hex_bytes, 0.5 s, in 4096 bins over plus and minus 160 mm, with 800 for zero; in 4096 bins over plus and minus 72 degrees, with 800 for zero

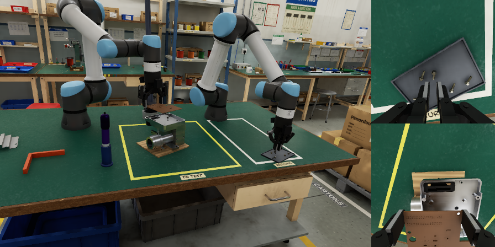R -128 342 1114, 4 100 -2, 75 -2 66, 81. L 469 496 1059, 0 100 0, 99 0 13, 11. Camera 544, 2 36 93, 100 -7 0

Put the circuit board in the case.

86C84F9268048267EA17D800800800800800800DF0
